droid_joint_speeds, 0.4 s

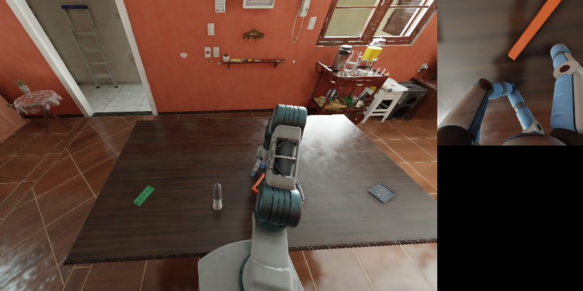R joints 23 2 47 97 0 36 -57, 592 -236 25, 1 0 -100, 84 54 0, 0, tips 0 -9 157, 97 0 156, 0 8 157, -98 0 156. Torso joints 591. Base. Head -11 44. Camera 21 148 807, 70 -13 -70, -19 -98 0

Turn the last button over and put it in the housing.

[0.01, 0.01, -0.13, 0.07, 0.00, 0.06, 0.00, 1.00, 0.000, -0.003, 0.000, 0.000, 0.000, 0.000, 0.000, 0.007, 0.004, 0.000, 0.000, 0.000, 0.000, 0.000, 0.000, 0.000, 0.00, 0.00]
